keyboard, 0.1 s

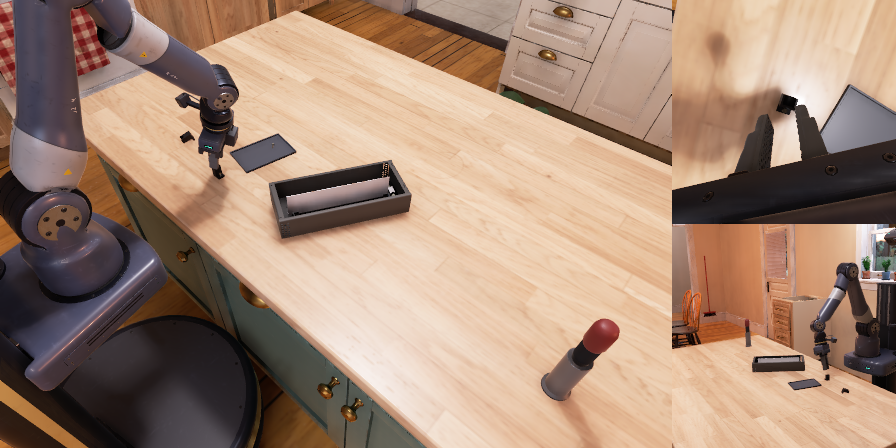R -283 683 839, -23 95 19, 16 -16 97, 25. Base. Camera 748, 0 74 68, 100 0 0

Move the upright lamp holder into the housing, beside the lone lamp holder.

> a1 r1 w2 q7 l2
